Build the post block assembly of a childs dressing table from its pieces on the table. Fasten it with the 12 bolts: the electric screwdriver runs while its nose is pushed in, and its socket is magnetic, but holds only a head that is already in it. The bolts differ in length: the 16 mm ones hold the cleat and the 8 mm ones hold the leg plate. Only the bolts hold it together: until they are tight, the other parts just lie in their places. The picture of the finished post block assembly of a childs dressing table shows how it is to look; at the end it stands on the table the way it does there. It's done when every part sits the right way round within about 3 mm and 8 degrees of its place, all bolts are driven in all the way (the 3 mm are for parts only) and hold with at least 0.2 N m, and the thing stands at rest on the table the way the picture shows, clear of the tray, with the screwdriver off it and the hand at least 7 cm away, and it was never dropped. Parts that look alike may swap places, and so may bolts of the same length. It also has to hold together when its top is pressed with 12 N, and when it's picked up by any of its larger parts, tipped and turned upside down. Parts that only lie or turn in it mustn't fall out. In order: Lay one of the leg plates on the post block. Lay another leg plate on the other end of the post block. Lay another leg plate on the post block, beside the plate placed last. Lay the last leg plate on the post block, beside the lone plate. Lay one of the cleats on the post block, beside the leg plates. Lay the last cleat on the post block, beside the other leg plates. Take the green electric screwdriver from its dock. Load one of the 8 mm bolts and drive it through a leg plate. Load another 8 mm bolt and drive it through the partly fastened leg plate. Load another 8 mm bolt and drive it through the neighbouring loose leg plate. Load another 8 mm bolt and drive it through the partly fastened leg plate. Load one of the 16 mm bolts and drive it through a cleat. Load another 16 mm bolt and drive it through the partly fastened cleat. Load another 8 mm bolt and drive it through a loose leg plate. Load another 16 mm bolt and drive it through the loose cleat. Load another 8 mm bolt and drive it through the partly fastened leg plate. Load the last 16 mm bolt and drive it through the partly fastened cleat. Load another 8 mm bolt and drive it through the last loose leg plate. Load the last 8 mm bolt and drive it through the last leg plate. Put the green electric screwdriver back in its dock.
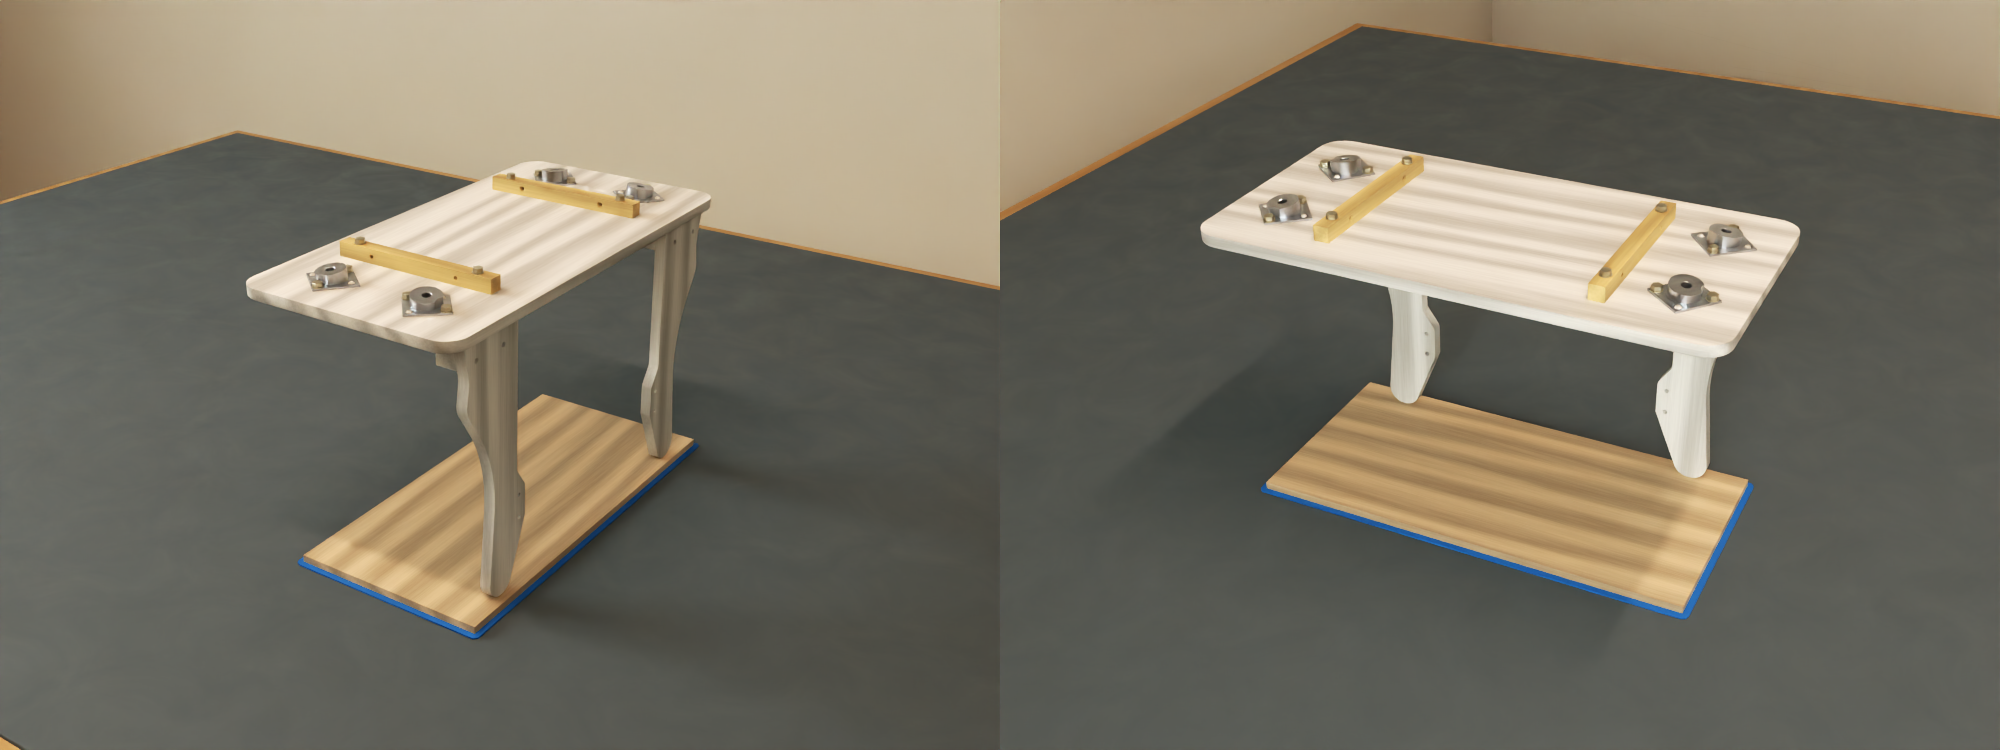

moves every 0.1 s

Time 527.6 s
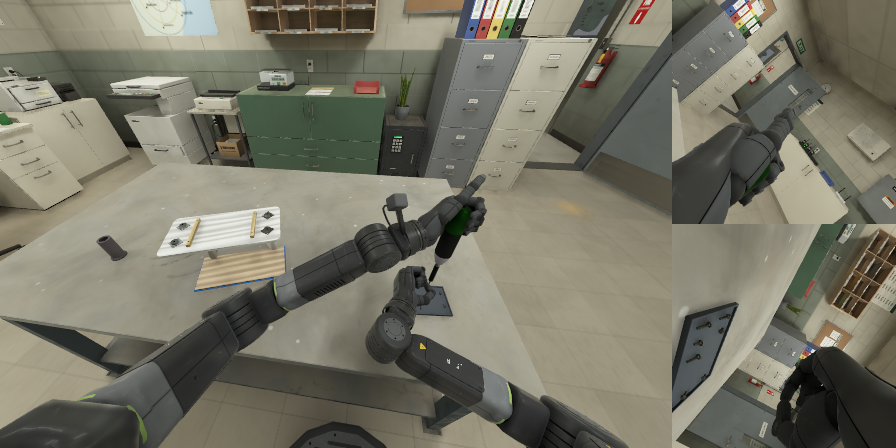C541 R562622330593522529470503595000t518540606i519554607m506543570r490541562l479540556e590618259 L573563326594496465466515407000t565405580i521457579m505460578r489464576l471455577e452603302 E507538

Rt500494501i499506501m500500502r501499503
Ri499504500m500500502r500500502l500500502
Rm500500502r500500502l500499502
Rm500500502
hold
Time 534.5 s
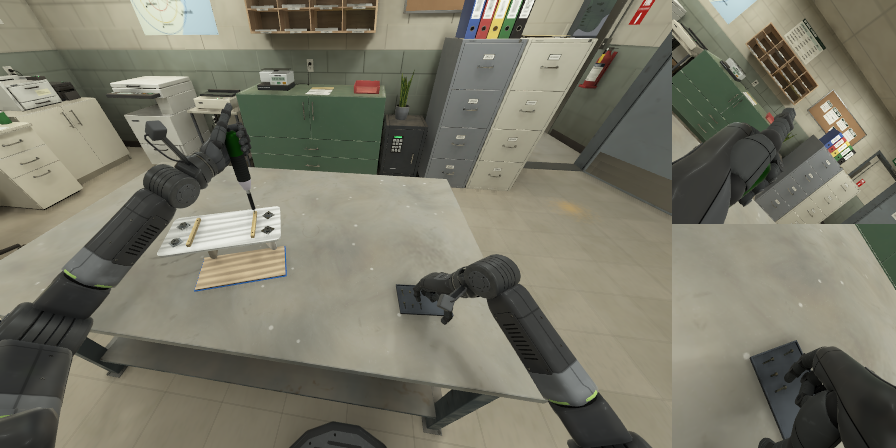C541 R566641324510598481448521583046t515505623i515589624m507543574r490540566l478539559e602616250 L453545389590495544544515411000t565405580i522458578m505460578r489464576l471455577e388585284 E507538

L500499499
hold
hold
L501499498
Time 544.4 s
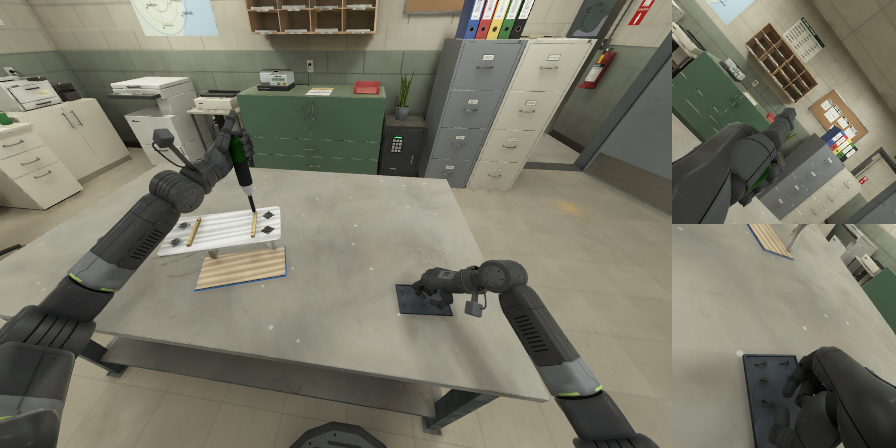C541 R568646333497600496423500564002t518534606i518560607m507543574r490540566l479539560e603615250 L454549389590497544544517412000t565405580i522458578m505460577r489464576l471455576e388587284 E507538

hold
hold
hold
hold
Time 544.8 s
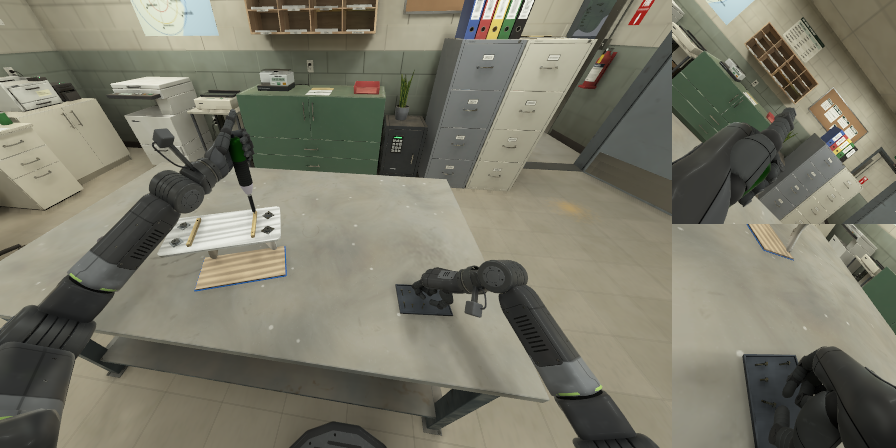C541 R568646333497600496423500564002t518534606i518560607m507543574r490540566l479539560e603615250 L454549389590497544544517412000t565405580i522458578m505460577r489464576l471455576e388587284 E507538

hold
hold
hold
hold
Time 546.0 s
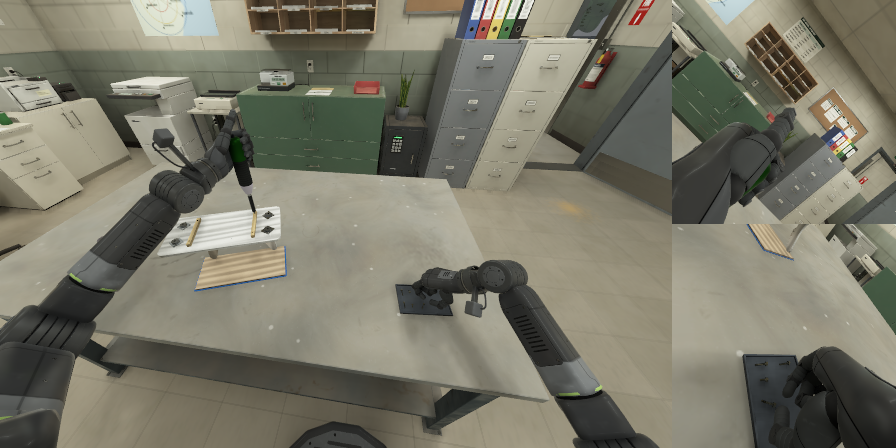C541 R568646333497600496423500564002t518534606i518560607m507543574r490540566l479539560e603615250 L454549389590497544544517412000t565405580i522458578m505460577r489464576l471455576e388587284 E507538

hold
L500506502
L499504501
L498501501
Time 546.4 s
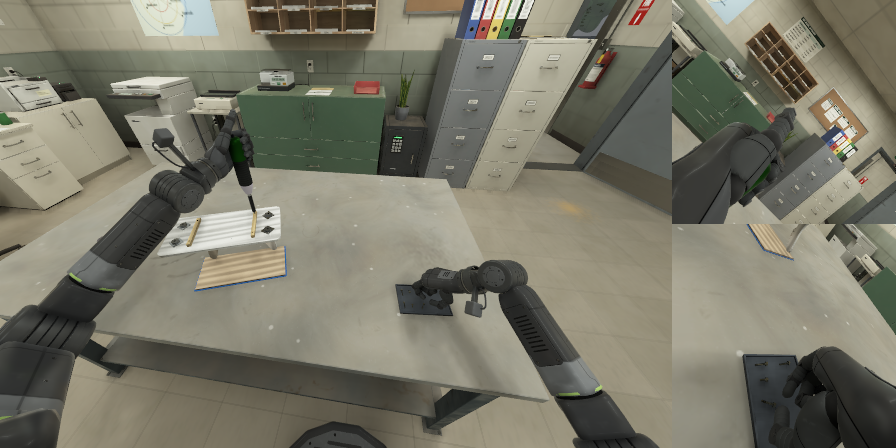C541 R568646333497600496423500564002t518534606i518560607m507543574r490540566l479539560e603615250 L454549389590497544544516412000t565405580i522458578m505460577r489464576l471455576e388587284 E507538

L497499500
L498497500
L498496499
L499495498
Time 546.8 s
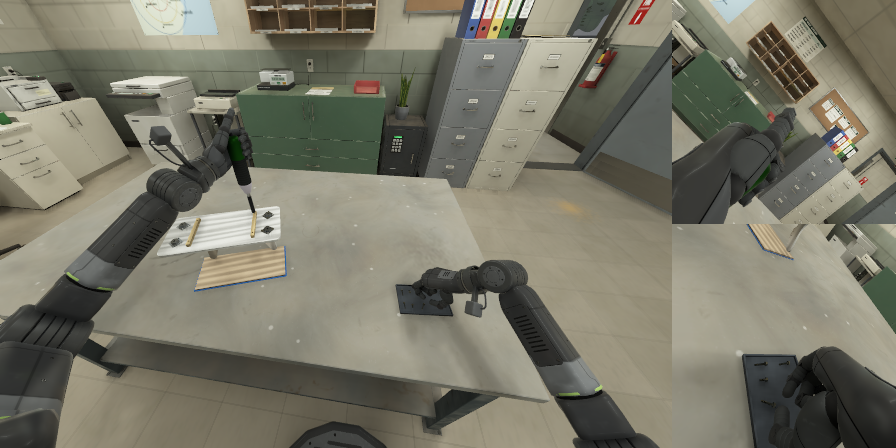C541 R568646333497600496423500564002t518534606i518560607m507543574r490540566l479539560e603615250 L454548389590497544544515411000t565405580i522458578m505460578r489464576l471455576e387586284 E507538

L499494498
hold
hold
hold
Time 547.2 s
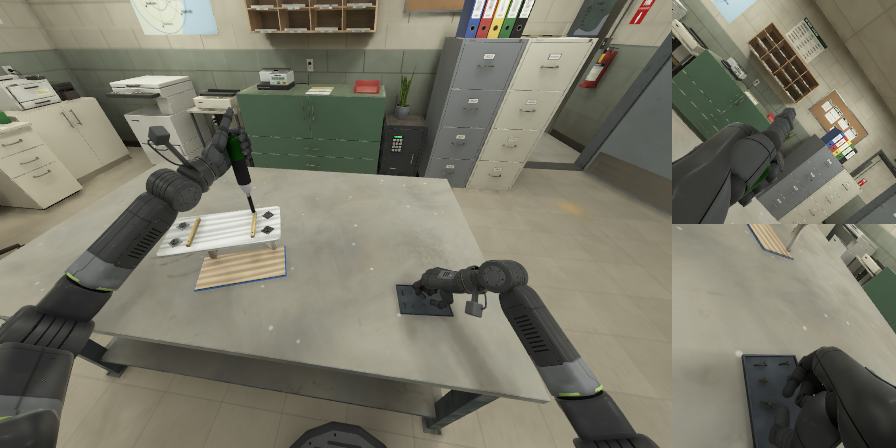C541 R568646333497600496423500564002t518534606i518560607m507543574r490540566l479539560e603615249 L453547389590495544544515412000t565405580i522458578m505460578r489464575l471455576e388587283 E507538

hold
hold
hold
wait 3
Ll500501499
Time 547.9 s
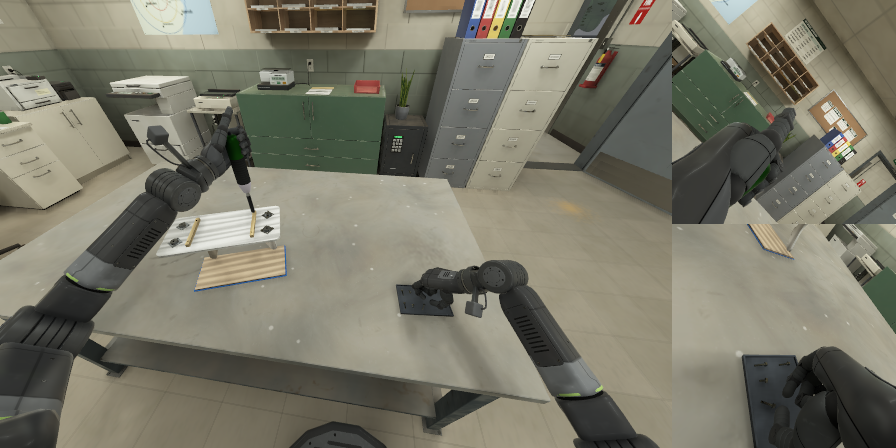C541 R568646333497600496423500564002t518534606i518560607m507543574r490540566l479539560e603615249 L453547388590495544544515412000t565405580i522458578m505460577r489464575l471455576e388586283 E507538

hold
hold
Li500500495l500501498
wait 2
L502498499
hold
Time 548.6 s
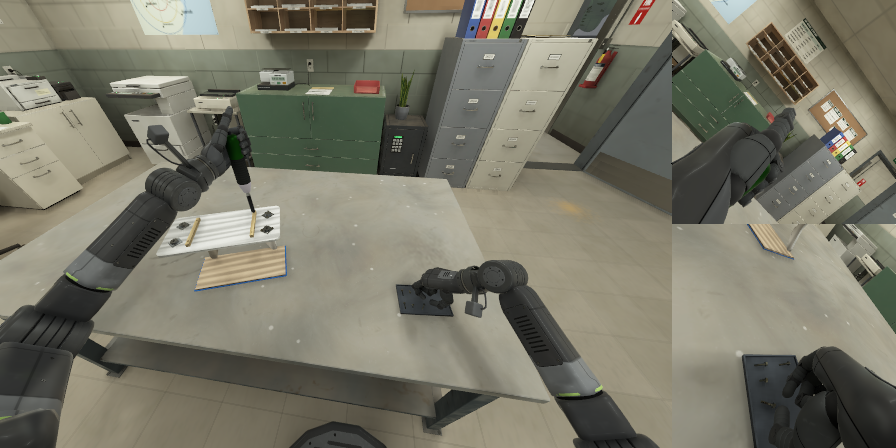C541 R568646333497600496423500564002t518534606i518560607m507543574r490540566l479539560e603615249 L453547389590495544544515412000t565405580i522458578m505460577r489464575l471456576e388586284 E507538

Lr500499495
L502497499
hold
hold
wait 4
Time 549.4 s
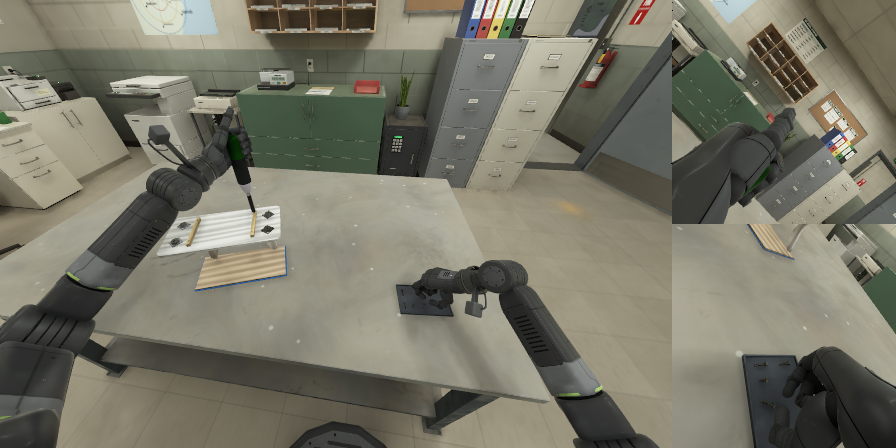C541 R568646333497600496423500564002t518534606i518560607m507543574r490540566l479539560e603615249 L453547389590495544544515412000t565405580i522458578m505460577r489464575l471456576e388586284 E507538

hold
hold
hold
hold
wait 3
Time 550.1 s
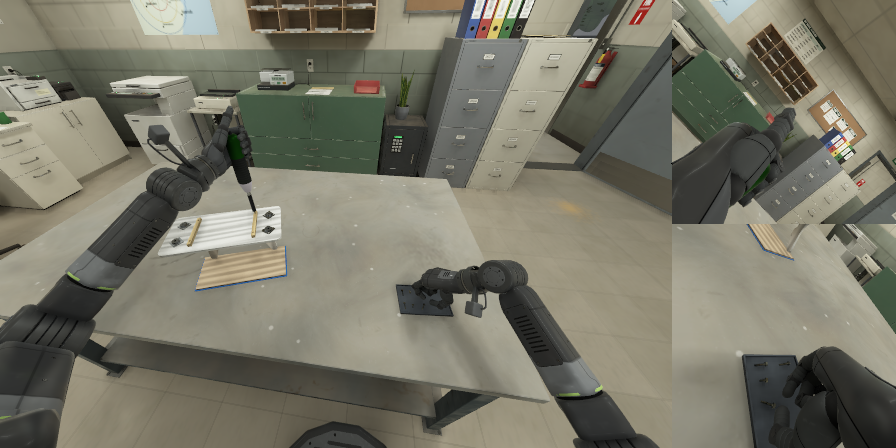C541 R568646333497600496423500564002t518534606i518560607m507543574r490540566l479539560e603615249 L454546389590495544544515412000t565405580i522458578m505460577r489464575l471456576e388586284 E507538

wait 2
R500499499
hold
L501498499
hold
L501498500
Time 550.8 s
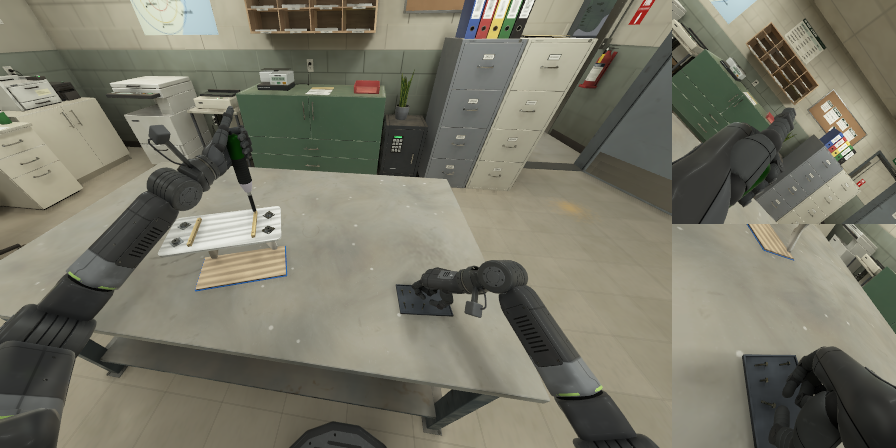C541 R568646333497600496423500564002t518534606i518560607m507543574r490540566l479539560e603615249 L454547389590495544544515412000t565405580i522458578m505460577r489464575l471456576e388586284 E507538

L501498500
hold
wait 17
L501498498
L501498497
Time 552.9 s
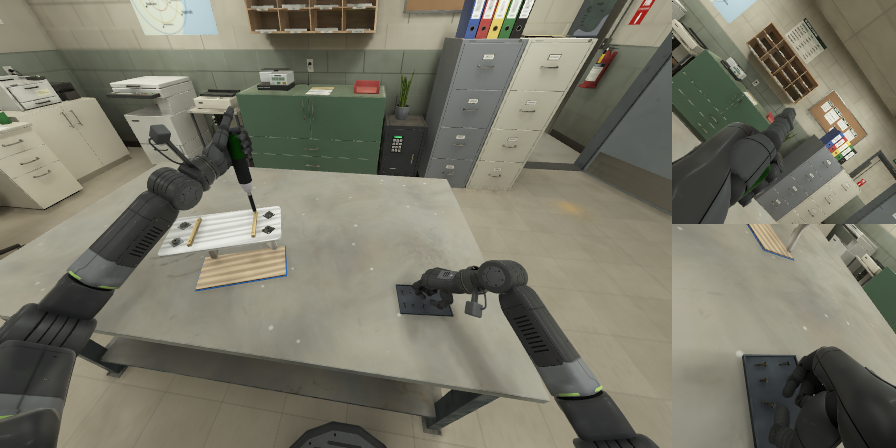C541 R568646333497600496423500564002t518534606i518560607m507543574r490540566l479539560e603615249 L454547389590495544544515412000t565405580i522458578m505460577r489464575l471456576e388586284 E507538

hold
hold
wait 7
L501499498
L502502499
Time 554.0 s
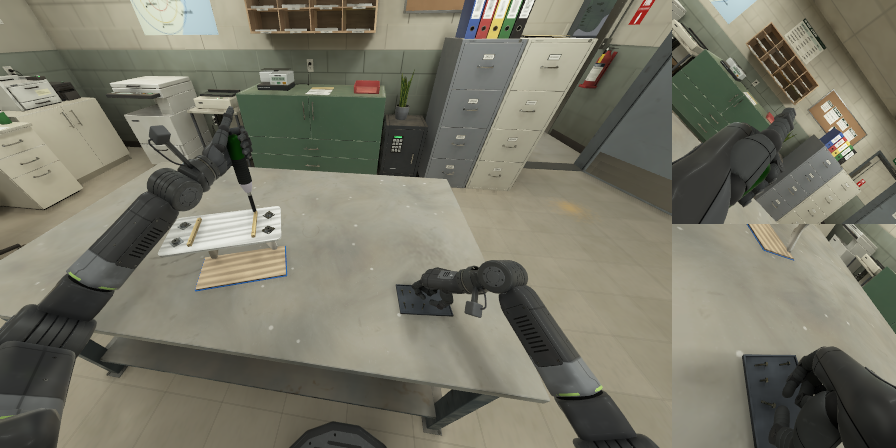C541 R568646333497600496423500564002t518534606i518560607m507543574r490540566l479539560e603615249 L454547389590495544544515412000t565405580i522458578m505460577r489464575l471456576e388587284 E507538

L502504499
L502507500
L502507500
L502506501
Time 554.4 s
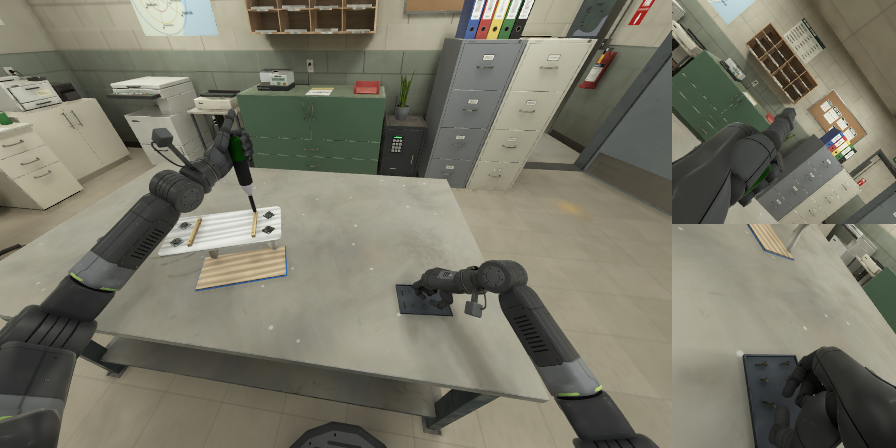C541 R568646333497600496423500564002t518534606i518560607m507543574r490540566l479539560e603615250 L454548389590496544544516412000t565405580i522458578m505460577r489464575l471456576e388587284 E507538

L502505501
L502505501
L502506501
hold
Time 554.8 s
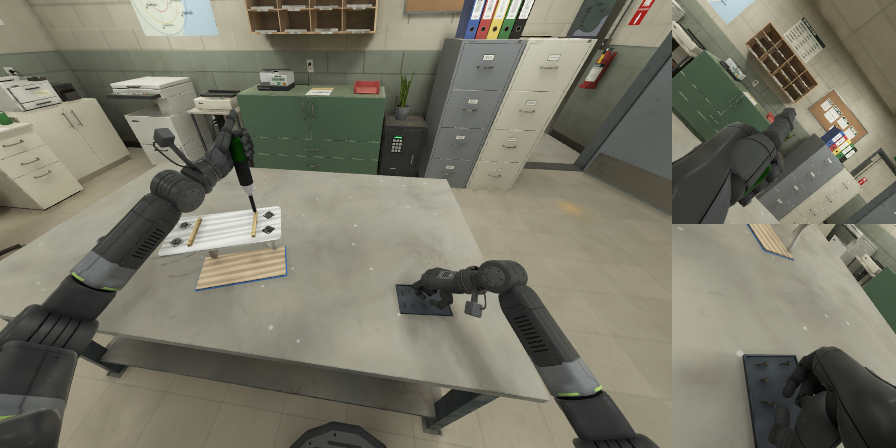C541 R568646333497600496423500564002t518534606i518560607m507543574r490540566l479539560e603615250 L455548389590496544544516412000t565405580i522458578m505460577r489464575l471456576e388587285 E507538

hold
hold
hold
hold
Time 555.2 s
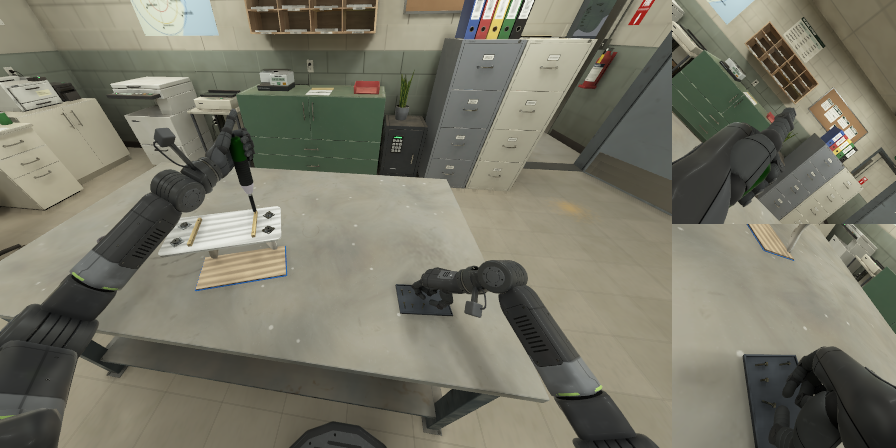C541 R568646333497600496423500564002t518534606i518560607m507543574r490540566l479539560e603615250 L455548389590497544544516412000t565405580i522458578m505460577r489464575l471456576e388587285 E507538

hold
Le512518500
L501506501
hold
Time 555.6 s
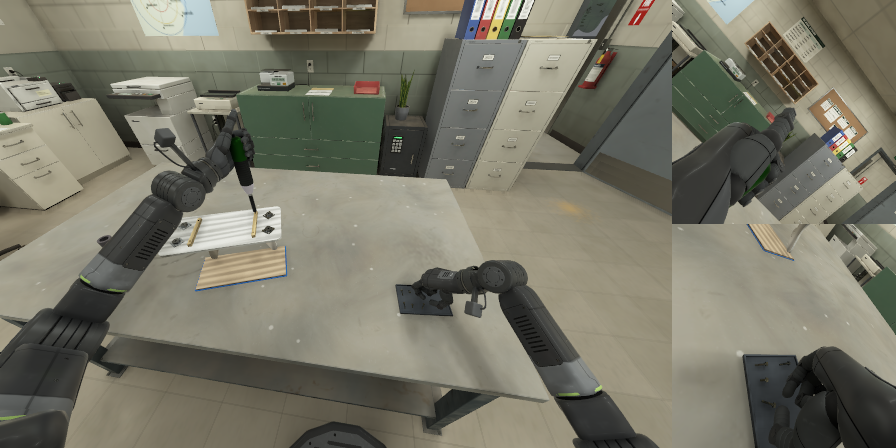C541 R568646333497600496423500564002t518534606i518560607m507543574r490540566l479539560e603615250 L455549389590497544544516412000t565405580i522458578m505460577r489464575l471456576e391590285 E507538

hold
hold
hold
L500507501
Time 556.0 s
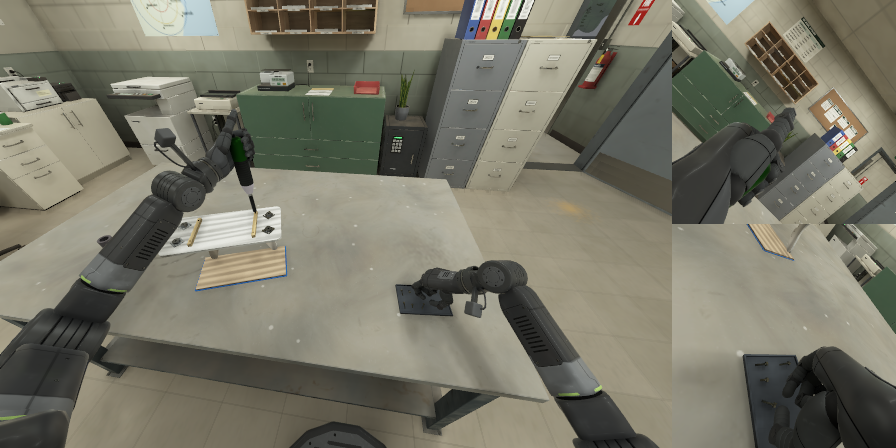C540 R568646333497600496423500564002t518534606i518560607m507543574r490540566l479539560e603615250 L455549389590497544544516412000t565405580i522458578m505460577r489464575l471456576e391591285 E507538

Lm500499494
hold
hold
hold
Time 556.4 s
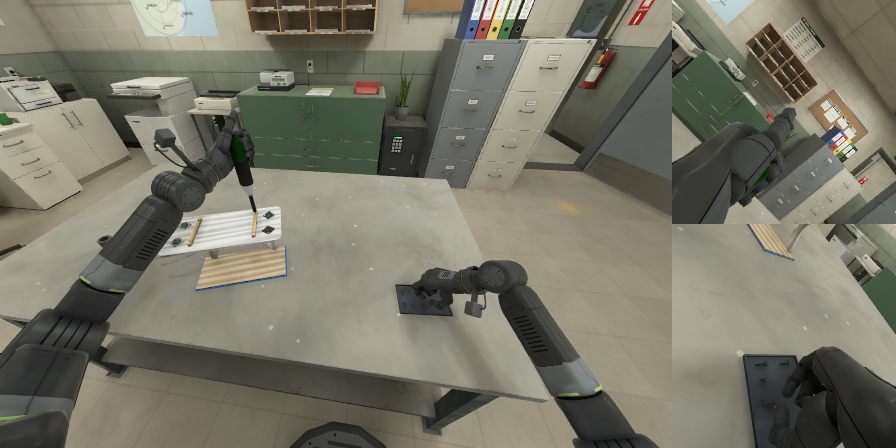C540 R568646333497600496423500564002t518534606i518560607m507543574r490540566l479539560e603615250 L455549389590497544544516412000t565405580i522458578m505461577r489464575l471456576e391591285 E507538

hold
hold
hold
hold
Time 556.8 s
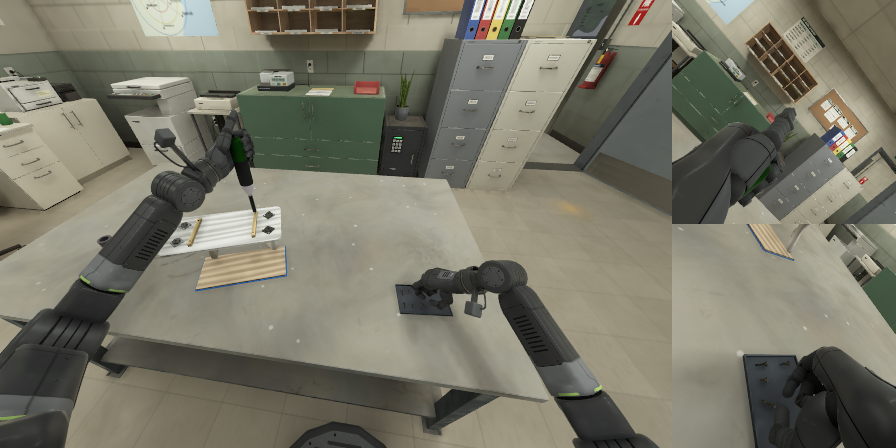C540 R568646333497600496423500564002t518534606i518560607m507543574r490540566l479539560e603615250 L455549389590497544544516412000t565405580i522458578m505461577r489464575l471456576e391590285 E507538

hold
hold
hold
hold
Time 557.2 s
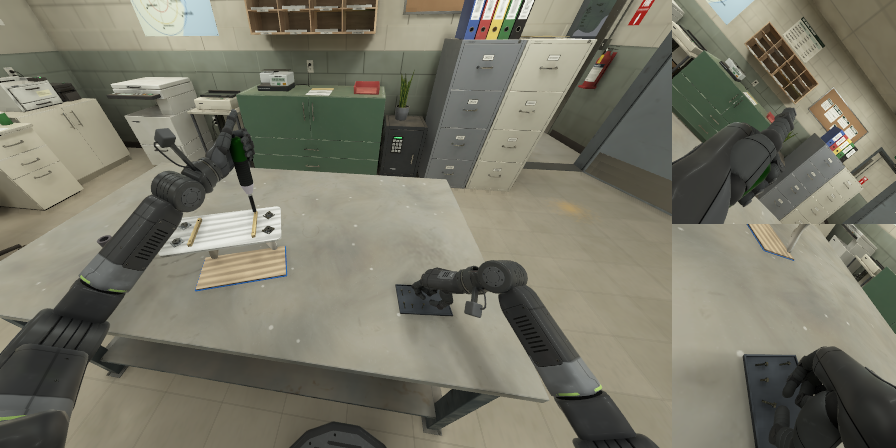C540 R568646333497600496423500564002t518534606i518560607m507543574r490540566l479539560e603615250 L455549389590497544544516412000t565405580i522458578m505461577r489464575l471456576e391590285 E507538

hold
hold
hold
hold
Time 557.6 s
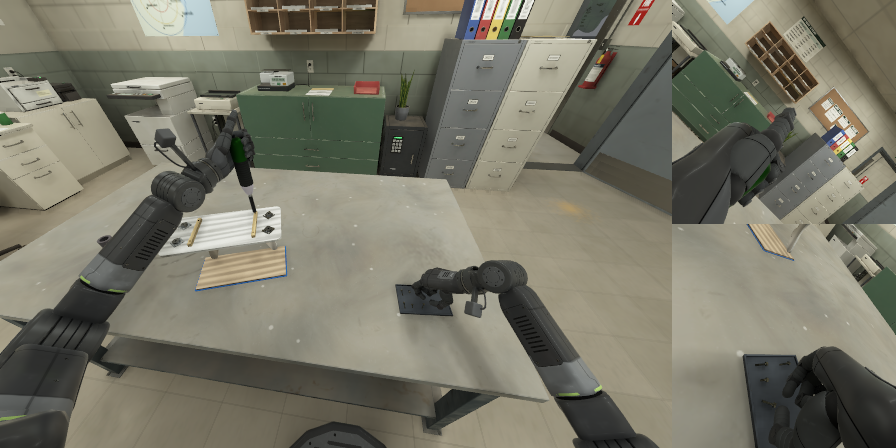C540 R568646333497600496423500564002t518534606i518560607m507543574r490540566l479539560e603615250 L455549389590497544544516412000t565405580i522458578m505461577r489464575l471456576e391590285 E507538

hold
hold
hold
hold
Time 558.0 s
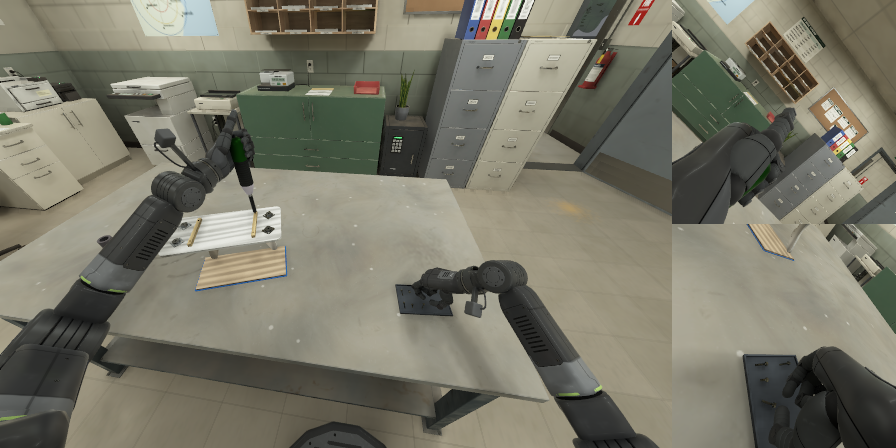C540 R568646333497600496423500564002t518534606i518560607m507543574r490540566l479539560e603615250 L455549389590497544544516412000t565405580i522458578m505461577r489464575l471456576e391591285 E507538

hold
hold
hold
hold
